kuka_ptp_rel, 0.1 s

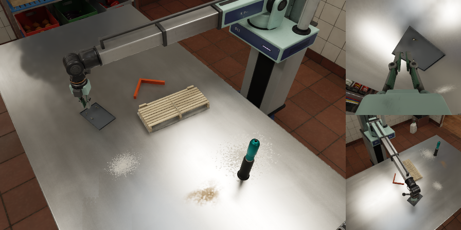R joints 8 87 255 255 0 -87 -57, 1010 -132 54, 1 -1 -100, -75 66 -1, 12. Torso joints 605. Base. Camera 1202 821 987, -38 -54 -75, -82 58 0

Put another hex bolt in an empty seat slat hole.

PTP_REL {A1 -0.02, A2 0.00, A3 0.7, A4 0.7, A5 0.02, A6 0.00, A7 -1.98}
